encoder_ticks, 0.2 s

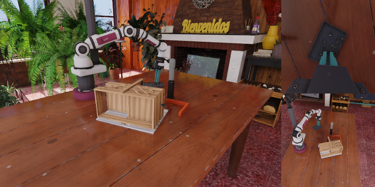R joints -71 66 53 -23 83 159, 163 479 31, -6 -15 -99, -93 37 0, 10. Camera 954 -446 395, -67 65 -36, 69 72 -1
1239,2804,2653,1783,2988,3856,10

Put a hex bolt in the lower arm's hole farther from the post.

1240,2852,2583,1766,3036,3849,10
